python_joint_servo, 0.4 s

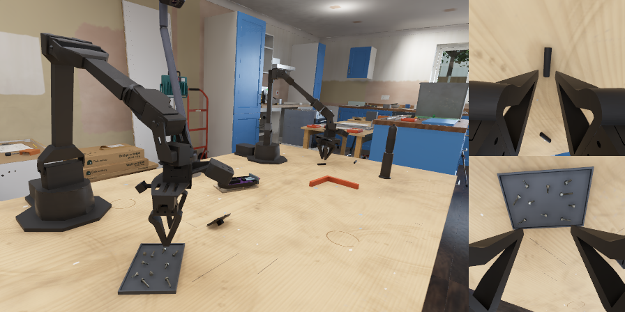R joints 9 12 104 0 64 -37, 447 -412 76, 0 -1 -100, -72 70 0, 62. L joints -26 -1 129 0 52 34, 317 599 41, -1 0 -100, -87 50 1, 22. Camera 836 -689 337, -64 74 -23, 75 66 4
right.servo_j([0.152, 0.208, 1.809, -0.007, 1.125, -0.644])
right.gripper.move(0.062)
left.servo_j([-0.462, -0.024, 2.259, -0.004, 0.913, 0.589])
left.gripper.move(0.022)

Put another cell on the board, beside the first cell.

left.servo_j([-0.444, -0.019, 2.316, -0.001, 0.845, 0.612])
